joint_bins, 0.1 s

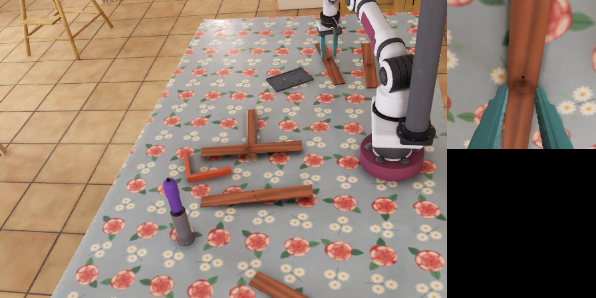R joints 70 69 48 -18 65 -14, 204 -551 33, 4 -13 -99, 96 29 0, 32. Camera 111 1071 959, 26 -73 -64, -97 -22 -14

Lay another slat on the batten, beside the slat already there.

128 130 128 129 126 129 101
